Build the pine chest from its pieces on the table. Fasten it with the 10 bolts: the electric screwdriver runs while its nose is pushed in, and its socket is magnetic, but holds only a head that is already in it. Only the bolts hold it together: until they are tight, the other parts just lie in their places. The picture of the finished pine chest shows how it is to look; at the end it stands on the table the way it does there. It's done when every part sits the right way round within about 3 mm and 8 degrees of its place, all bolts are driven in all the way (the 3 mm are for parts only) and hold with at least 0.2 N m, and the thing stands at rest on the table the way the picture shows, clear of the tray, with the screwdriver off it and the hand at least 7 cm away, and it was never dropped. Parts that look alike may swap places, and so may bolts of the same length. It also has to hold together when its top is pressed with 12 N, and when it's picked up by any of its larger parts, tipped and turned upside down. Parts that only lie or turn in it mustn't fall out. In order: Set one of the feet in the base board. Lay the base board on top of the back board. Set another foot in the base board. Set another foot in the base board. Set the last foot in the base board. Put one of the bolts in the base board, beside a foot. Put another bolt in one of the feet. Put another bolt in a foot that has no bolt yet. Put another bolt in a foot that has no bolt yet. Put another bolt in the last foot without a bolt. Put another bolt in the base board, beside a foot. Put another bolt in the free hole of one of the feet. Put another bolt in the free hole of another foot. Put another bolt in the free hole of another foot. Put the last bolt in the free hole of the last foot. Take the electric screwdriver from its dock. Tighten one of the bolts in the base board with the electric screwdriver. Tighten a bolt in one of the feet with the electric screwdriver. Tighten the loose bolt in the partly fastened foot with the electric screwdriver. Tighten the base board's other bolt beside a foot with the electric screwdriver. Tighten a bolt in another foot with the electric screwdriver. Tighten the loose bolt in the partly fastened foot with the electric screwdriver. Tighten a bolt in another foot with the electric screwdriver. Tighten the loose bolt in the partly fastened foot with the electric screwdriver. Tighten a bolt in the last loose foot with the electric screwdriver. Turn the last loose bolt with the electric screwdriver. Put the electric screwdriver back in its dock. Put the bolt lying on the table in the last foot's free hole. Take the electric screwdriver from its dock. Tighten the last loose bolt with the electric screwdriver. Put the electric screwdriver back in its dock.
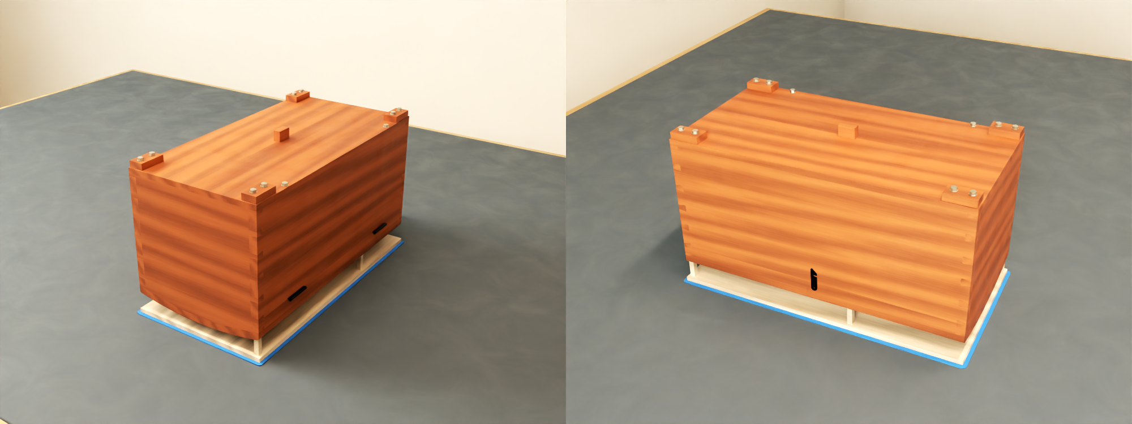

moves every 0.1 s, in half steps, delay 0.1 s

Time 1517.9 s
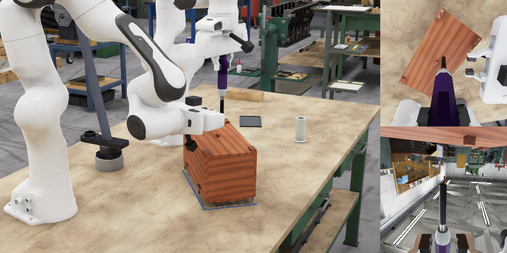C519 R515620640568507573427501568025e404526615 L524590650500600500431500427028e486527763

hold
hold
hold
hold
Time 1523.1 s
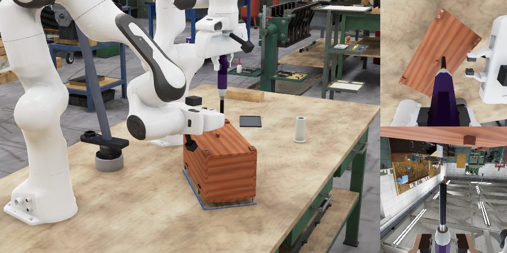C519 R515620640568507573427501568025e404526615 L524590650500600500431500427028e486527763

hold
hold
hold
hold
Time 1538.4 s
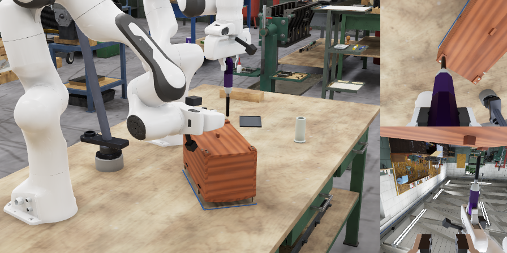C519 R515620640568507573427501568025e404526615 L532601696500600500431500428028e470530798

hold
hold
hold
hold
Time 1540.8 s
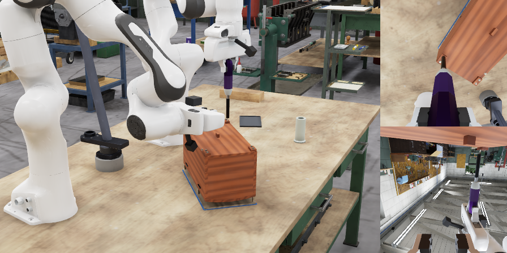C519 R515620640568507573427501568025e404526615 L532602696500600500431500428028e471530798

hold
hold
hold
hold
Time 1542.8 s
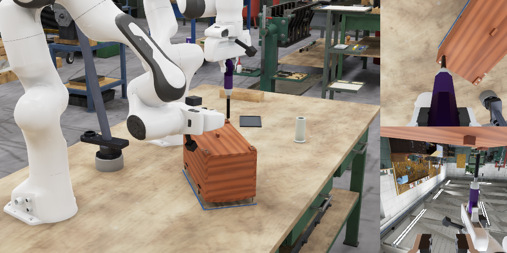C519 R515620640568507573427501568025e404526615 L532602696500600500431500428028e471530798

hold
hold
hold
hold
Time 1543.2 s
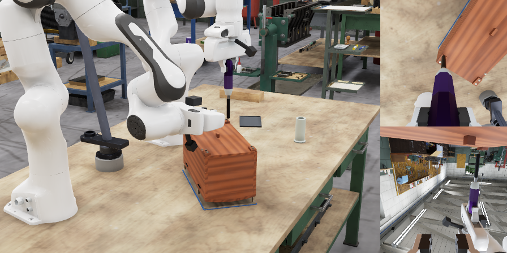C519 R515620640568507573427501568025e404526615 L532602696500600500431500428028e471530798

hold
hold
hold
hold
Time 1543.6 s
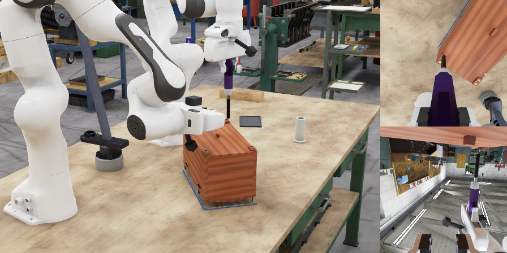C519 R515620640568507573427501568025e404526615 L532602696500600500431500428028e471530798

hold
hold
hold
hold
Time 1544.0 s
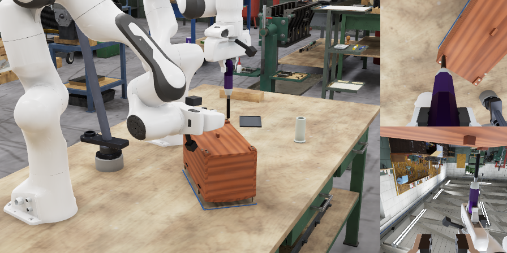C519 R515620640568507573427501568025e404526615 L532602696500600500431500428028e471530798

hold
hold
hold
hold
hold
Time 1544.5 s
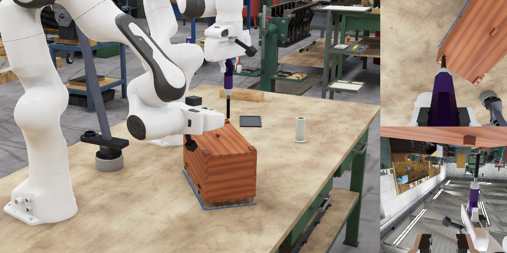C519 R515620640568507573427501568025e404526615 L532602696500600500431500428028e471530798

hold
hold
hold
hold
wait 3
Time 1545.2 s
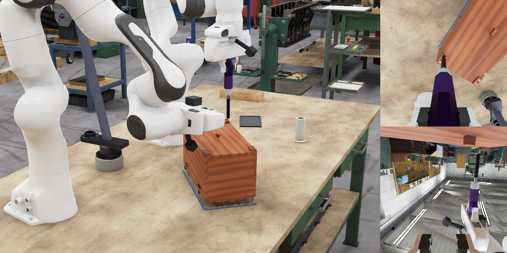C519 R515620640568507573427501568025e404526615 L532602696500600500431500428028e471530798

hold
hold
hold
hold
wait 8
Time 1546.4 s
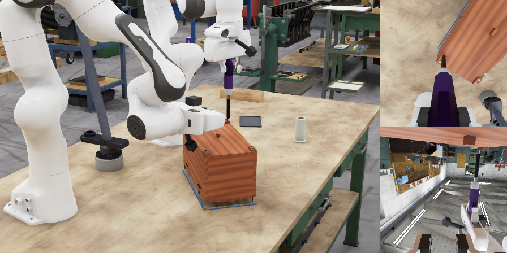C519 R515620640568507573427501568025e404526615 L532602696500600500431500428028e471530798

hold
hold
hold
hold
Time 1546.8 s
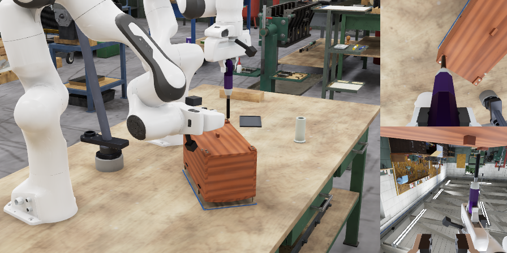C519 R515620640568507573427501568025e404526615 L532602696500600500431500428028e471530798

hold
hold
hold
hold
hold
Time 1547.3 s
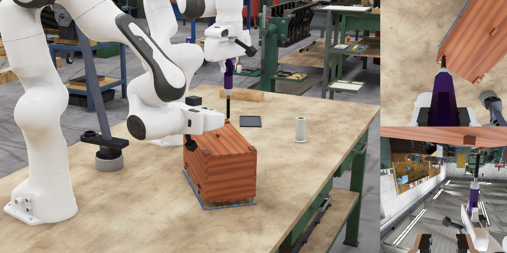C519 R515620640568507573427501568025e404526615 L532602696500600500431500428028e471530798

hold
hold
hold
hold
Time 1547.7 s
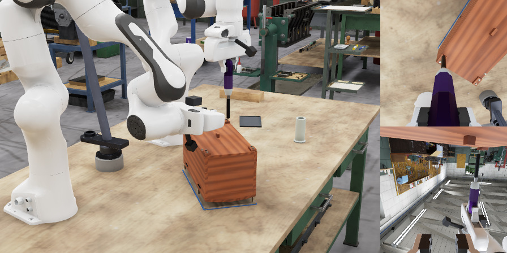C519 R515620640568507573427501568025e404526615 L532602696500600500431500428028e471530798

hold
hold
hold
hold
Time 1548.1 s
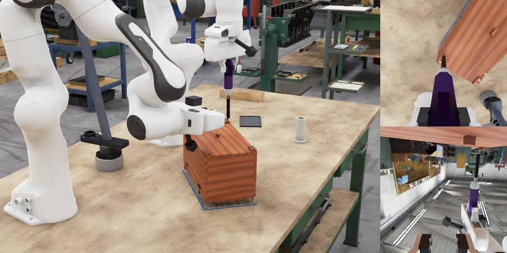C519 R515620640568507573427501568025e404526615 L532602696500600500431500428028e471530798

hold
hold
hold
hold
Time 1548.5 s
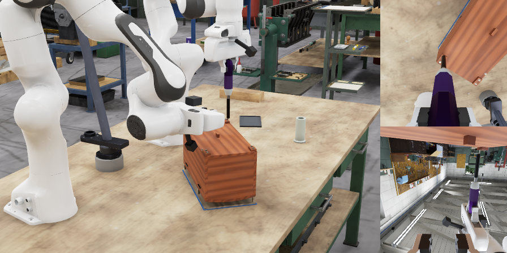C519 R515620640568507573427501568025e404526615 L532602696500600500431500428028e471530798

hold
hold
hold
hold
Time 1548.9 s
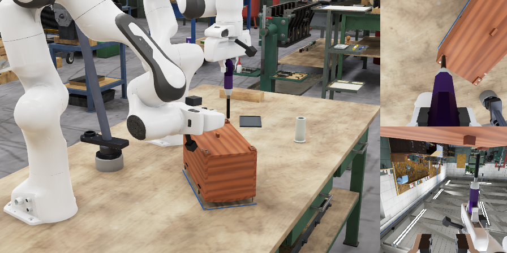C519 R515620640568507573427501568025e404526615 L532602696500600500431500428028e471530798

hold
hold
hold
hold
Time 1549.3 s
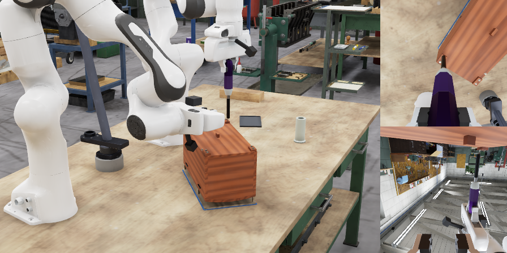C519 R515620640568507573427501568025e404526615 L532602696500600500431500428028e471530798

hold
L500500500
hold
L500496500
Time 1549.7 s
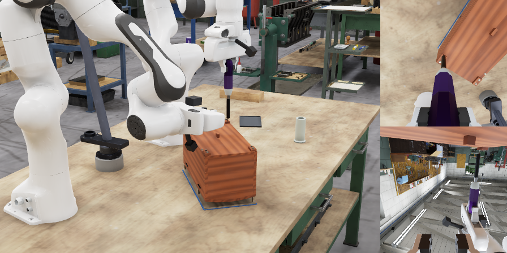C519 R515620640568507573427501568025e404526615 L532602696500600500431500428028e471530798

L500496503
L500494503
hold
L499496501
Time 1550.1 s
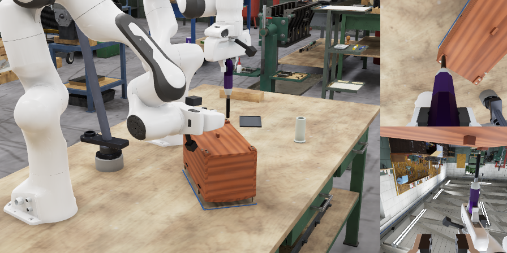C519 R515620640568507573427501568025e404526615 L532602697500600501431500428028e470530798

hold
hold
hold
hold
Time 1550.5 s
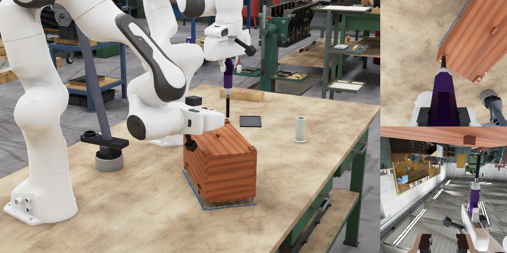C519 R515620640568507573427501568025e404526615 L532602697500600501431500428028e470530798

hold
hold
hold
hold
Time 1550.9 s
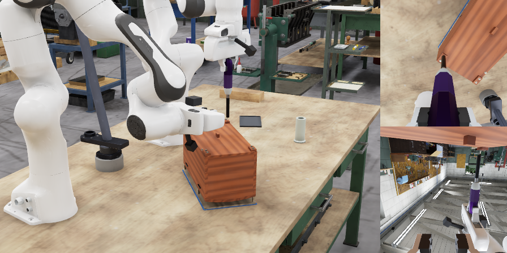C519 R515620640568507573427501568025e404526615 L532602697500600501431500428028e470530798

hold
hold
hold
hold
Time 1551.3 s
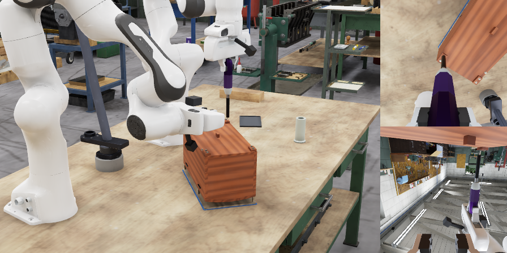C519 R515620640568507573427501568025e404526615 L532602697500600501431500428028e470530798

hold
hold
hold
hold
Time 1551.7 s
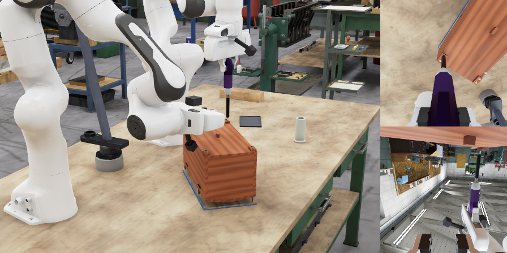C519 R515620640568507573427501568025e404526615 L532602697500600501431500428028e470530798

hold
hold
hold
hold
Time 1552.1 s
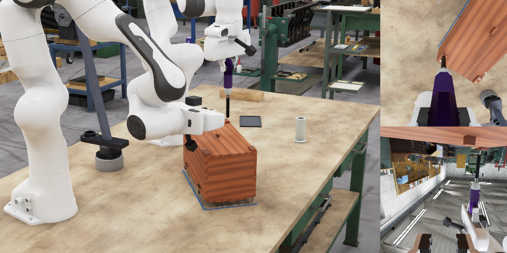C519 R515620640568507573427501568025e404526615 L532602697500600501431500428028e470530798

hold
hold
hold
hold
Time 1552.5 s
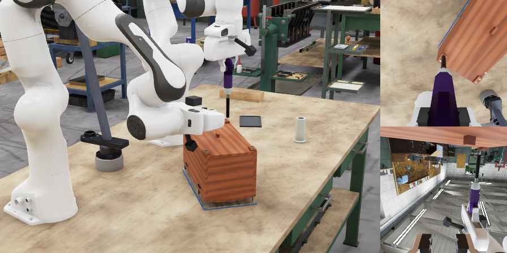C519 R515620640568507573427501568025e404526615 L532602697500600501431500428028e470530798

hold
hold
hold
hold
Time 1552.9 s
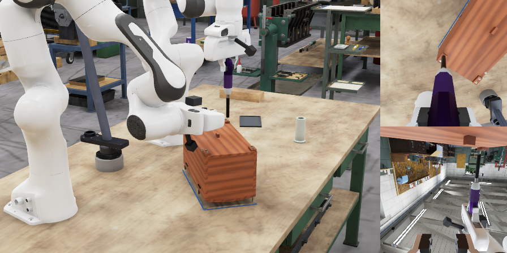C519 R515620640568507573427501568025e404526615 L532602697500600501431500428028e470530798

hold
hold
hold
hold
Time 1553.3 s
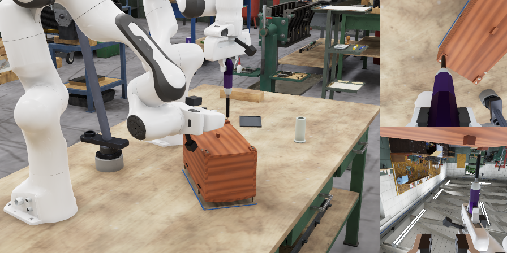C519 R515620640568507573427501568025e404526615 L532602697500600501431500428028e470530798

hold
hold
hold
hold
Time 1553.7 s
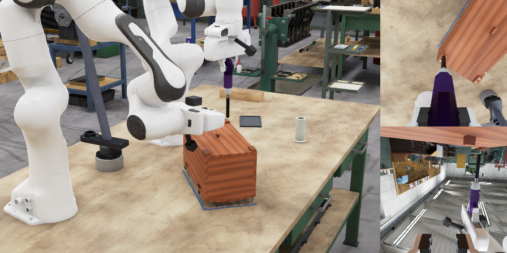C519 R515620640568507573427501568025e404526615 L532602697500600501431500428028e470530798

hold
hold
hold
hold
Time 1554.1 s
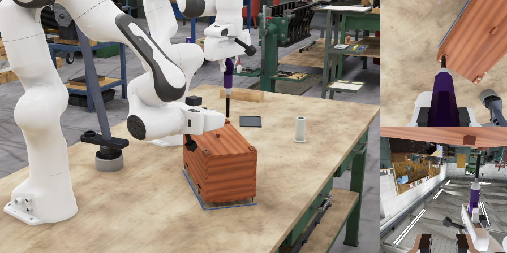C519 R515620640568507573427501568025e404526615 L532602697500600501431500428028e470530798

hold
hold
hold
hold
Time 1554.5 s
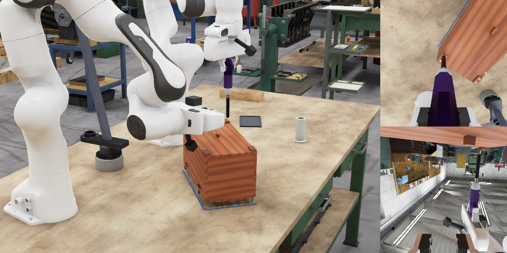C519 R515620640568507573427501568025e404526615 L532602697500600501431500428028e470530798

hold
hold
hold
hold
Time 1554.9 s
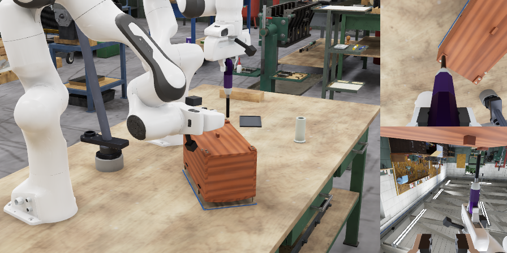C519 R515620640568507573427501568025e404526615 L532602697500600501431500428028e470530798

hold
hold
hold
hold
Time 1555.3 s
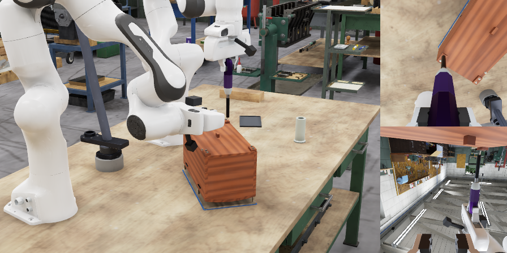C519 R515620640568507573427501568025e404526615 L532602697500600501431500428028e470530798

hold
hold
hold
hold
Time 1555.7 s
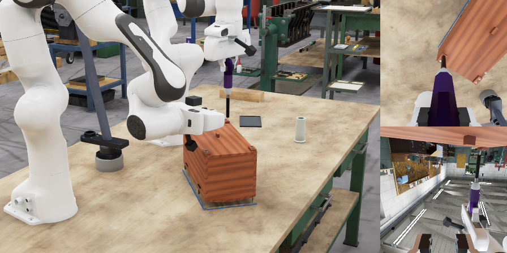C519 R515620640568507573427501568025e404526615 L532602697500600501431500428028e470530798

hold
hold
hold
hold
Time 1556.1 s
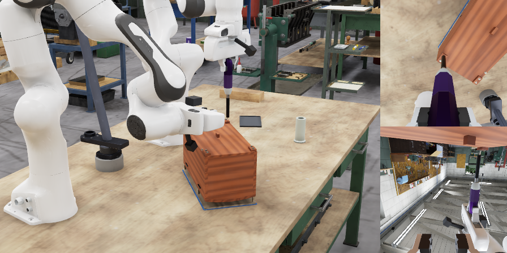C519 R515620640568507573427501568025e404526615 L532602697500600501431500428028e470530798

hold
hold
hold
hold
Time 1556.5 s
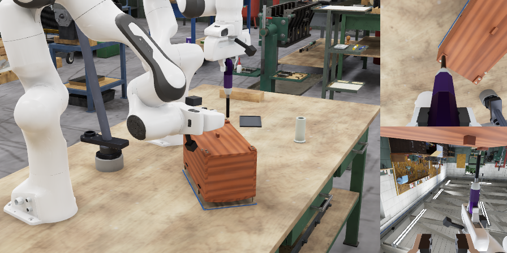C519 R515620640568507573427501568025e404526615 L532602697500600501431500428028e470530798

hold
hold
hold
hold
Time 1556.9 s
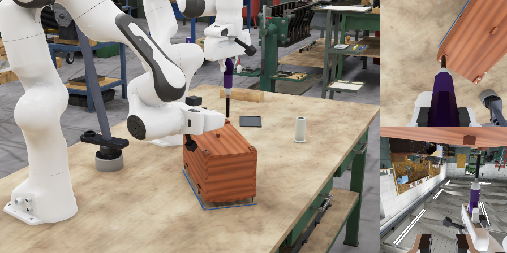C519 R515620640568507573427501568025e404526615 L532602697500600501431500428028e470530798

hold
hold
hold
hold
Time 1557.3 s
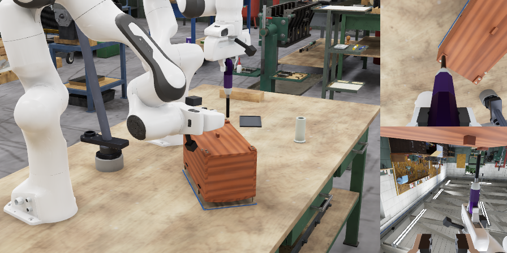C519 R515620640568507573427501568025e404526615 L532602697500600501431500428028e470530798

hold
hold
hold
hold
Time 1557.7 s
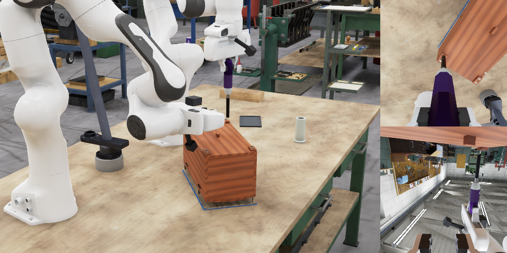C519 R515620640568507573427501568025e404526615 L532602697500600501431500428028e470530798

hold
hold
hold
hold
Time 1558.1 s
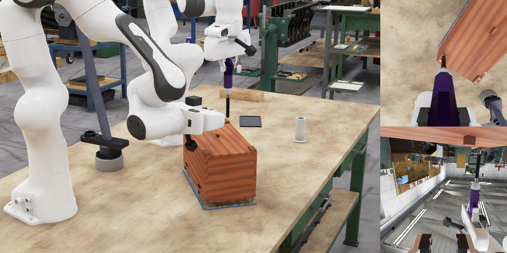C519 R515620640568507573427501568025e404526615 L532602697500600501431500428028e470530798

hold
hold
hold
hold
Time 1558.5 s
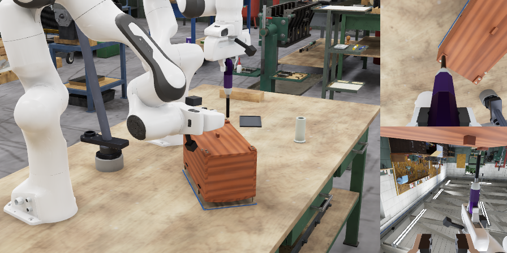C519 R515620640568507573427501568025e404526615 L532602697500600501431500428028e470530798

hold
hold
hold
hold
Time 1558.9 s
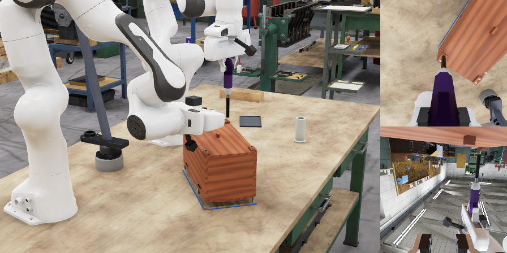C519 R515620640568507573427501568025e404526615 L532602697500600501431500428028e470530798

hold
hold
hold
hold
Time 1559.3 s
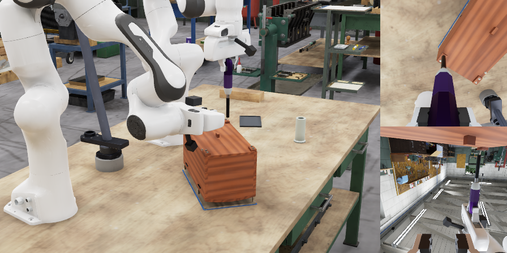C519 R515620640568507573427501568025e404526615 L532602697500600501431500428028e470530798

hold
hold
hold
hold
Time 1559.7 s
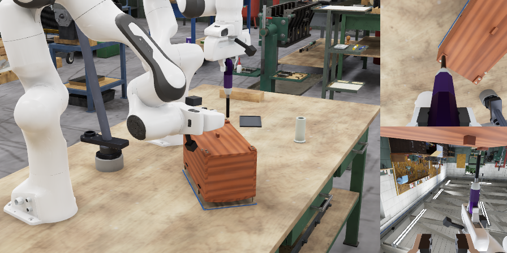C519 R515620640568507573427501568025e404526615 L532602697500600501431500428028e470530798

hold
hold
hold
hold
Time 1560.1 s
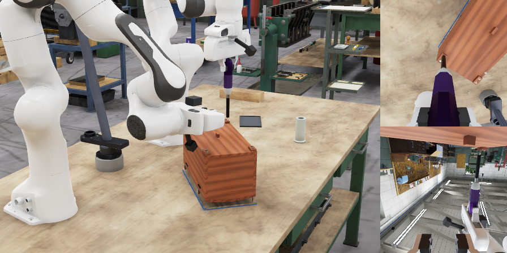C519 R515620640568507573427501568025e404526615 L532602697500600501431500428028e470530798

hold
hold
hold
hold
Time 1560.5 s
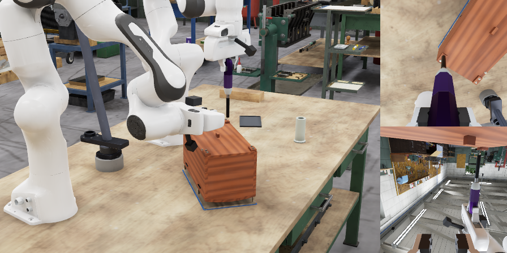C519 R515620640568507573427501568025e404526615 L532602697500600501431500428028e470530798

hold
L499498501
hold
hold
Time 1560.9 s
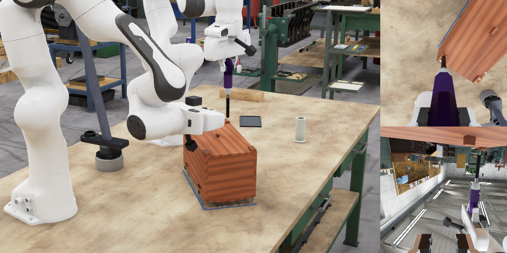C519 R515620640568507573427501568025e404526615 L532602697500600501431500428028e470531798

L500500500
hold
L499502501
L497502500
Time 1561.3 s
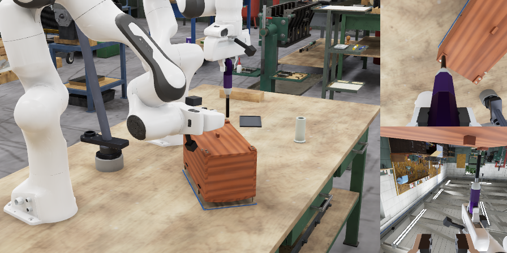C519 R515620640568507573427501568025e404526615 L532602697500600500431500428028e470531798

L499502499
hold
L501502501
hold
